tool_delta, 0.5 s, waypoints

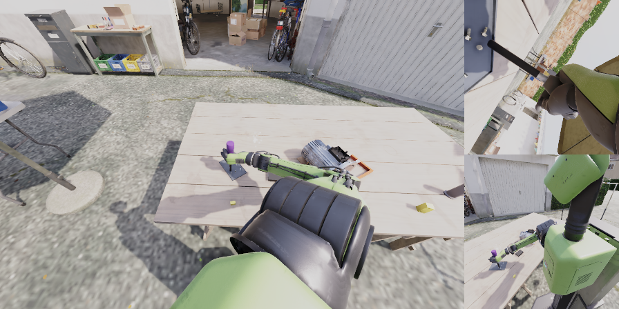R -30 593 534, -46 11 88, -88 9 -47, 0, tips 11 60 118, 20 49 119, 5 44 75, -9 36 66. Base. Head -48 50. Camera 723, 0 77 64, 100 0 0

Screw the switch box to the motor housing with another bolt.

R502490508503501500500t508520488i501488493m500500497r500502496 B500500500 E500500
